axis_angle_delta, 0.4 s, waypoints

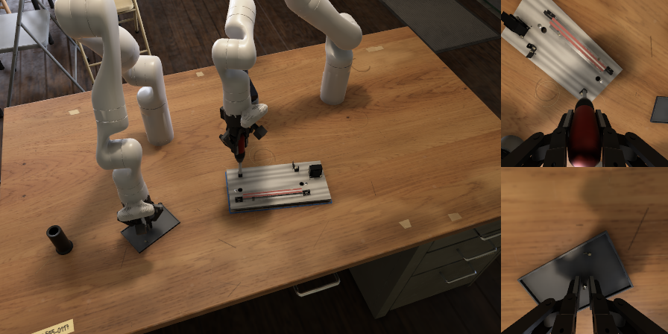R 421 -441 31, 0 0 -100, -5 -100 0, 12. L 332 -121 174, 2 1 -100, 50 -87 0, 32. Camera 1155 -357 1109, -60 20 -77, 31 95 0

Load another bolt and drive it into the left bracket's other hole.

right position: -0.8 0.2 1.1; rotation: 0.00 -0.01 -1.00 6.1; gripper: 0.9
left position: 0.0 0.0 -0.7; rotation: 0.57 -0.82 0.00 0.4; gripper: 0.0
